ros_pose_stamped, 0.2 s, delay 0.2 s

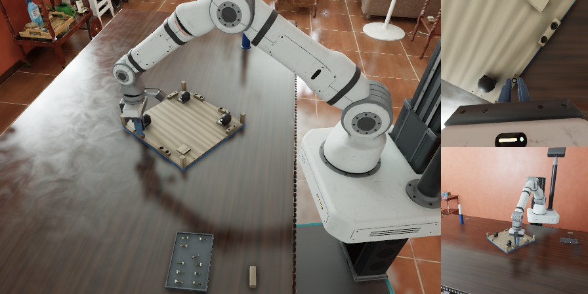R 658 -247 42, 0 0 -100, 17 99 0, 13. Base. Camera 486 645 776, -7 -73 -68, -99 10 0
pose: {position: {x: 0.6583, y: -0.2465, z: 0.0418}, orientation: {x: 0.084, y: 0.997, z: -0.001, w: 0.001}}
gripper: {position: 0.0132}
base: {forward: 0.0000, left: 0.0000, turn_left: 0.000}

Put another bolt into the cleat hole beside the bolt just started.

pose: {position: {x: 0.6589, y: -0.2472, z: 0.0491}, orientation: {x: -0.017, y: 1.000, z: -0.001, w: 0.002}}
